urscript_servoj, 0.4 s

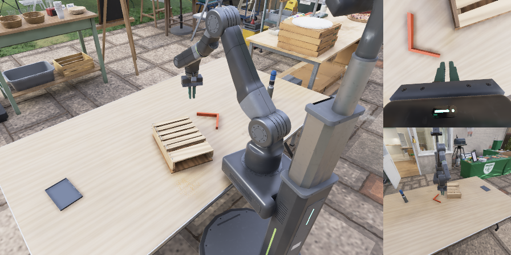R joints -11 48 76 0 56 -154, 622 38 908, 0 0 -100, 27 96 0, 10. Torso joints 473. Base. Camera -492 610 1645, 71 -36 -61, -46 -89 0
servoj([-0.1881, 0.8453, 1.3235, -0.0042, 0.9747, -2.6829])
rq_move(233)
set_torso([0.473])
set_base([0.000, 0.000, 0.0000])

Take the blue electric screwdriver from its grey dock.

servoj([-0.1892, 0.8450, 1.3243, -0.0054, 0.9743, -2.6813])
rq_move(232)
set_base([0.007, -0.022, 0.0019])
